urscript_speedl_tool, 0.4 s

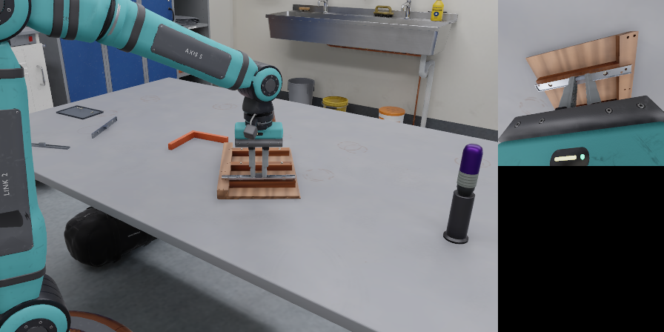R 20 479 1043, 0 100 0, -100 0 0, 17. Base. Camera 526, 0 41 91, 100 1 0

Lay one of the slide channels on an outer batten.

speedl(in_tool([-0.001, 0.000, 0.006, 0.00, 0.00, 0.00]), a=5)
rq_move(255)
set_base([0.000, 0.000, 0.000])
